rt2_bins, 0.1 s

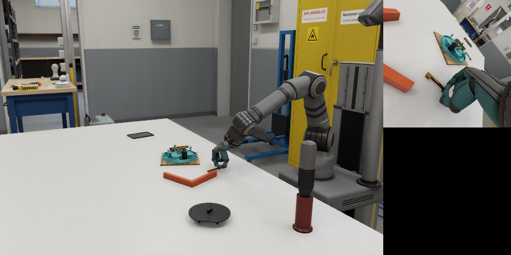R 502 -20 2, 0 1 -100, 22 -97 -1, 0, tips 15 34 90, 16 44 90, 5 37 54. Base. Camera 1077 1048 448, -39 -89 -23, -92 40 -1

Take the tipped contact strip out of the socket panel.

0 128 128 128 128 128 128 254 128 126 129 128 130 129 128 128 128 128 128 128
